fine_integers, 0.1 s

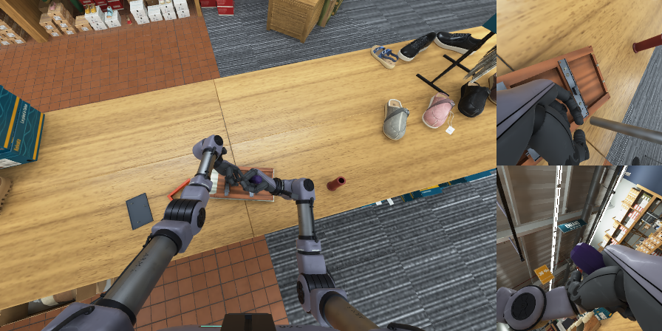R 358 33 1061, -52 84 18, 79 39 47, 0, tips 35 64 102, 21 39 66, 5 38 66, -11 34 62, -26 31 59. L 423 40 858, -88 -42 -21, -41 47 78, 0, tips 16 -36 108, 22 -57 109, 5 -44 74, -11 -40 66, -27 -37 59. Base. Head 0 69. Camera 216 0 1645, 36 0 -93, 0 -100 0
35809,3251,106059,-3927,-14599,-12422,0,3486,6411,10247,2133,3907,6623,500,3802,6633,-1080,3364,6216,-2572,3126,5901,42295,4037,85790,11352,-13942,-3404,0,1566,-3558,10806,2180,-5722,10913,500,-4364,7396,-1129,-3984,6573,-2701,-3743,5941,0,0,0,-4,11999

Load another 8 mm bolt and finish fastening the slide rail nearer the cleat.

35195,3642,106460,-3741,-14655,-12461,0,3451,6531,10164,1933,4603,5916,800,4700,5731,-880,4159,5409,-2471,4023,4706,42330,4001,85783,11358,-13946,-3396,0,1571,-3540,10814,2165,-5738,10921,500,-4366,7407,-1135,-3984,6584,-2706,-3741,5950,2,4,0,-1,11999
